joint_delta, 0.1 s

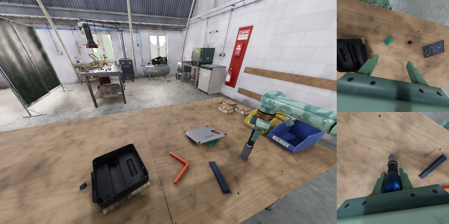R joints 93 79 -85 72 123 -106 -12, 453 -609 168, 1 0 -100, -61 79 0, 34. L joints 107 73 -79 115 150 -134 94, 420 360 291, 0 0 -100, 0 100 0, 78. Torso joints 277. Base. Head -19 30. Camera 177 -30 577, 82 -29 -50, -33 -94 0

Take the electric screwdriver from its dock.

R504501502501505490506466 L492497505497494503477460
